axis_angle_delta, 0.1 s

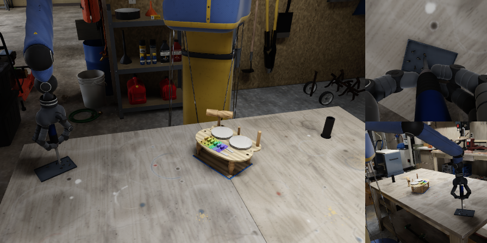R 835 -420 120, 4 -7 -100, 94 -34 6, 14, tips 0 -20 158, 15 16 160, -15 16 160. Base. Camera 1640 344 793, -83 -24 -50, -28 96 0

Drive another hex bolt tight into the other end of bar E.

position: 0.1 0.2 -0.4; rotation: 0.51 -0.86 0.03 0.1; gripper: 0.1; thumb: 0.0 1.6 -0.8; index: 0.0 -1.6 -0.9; middle: 0.0 -1.4 -0.8
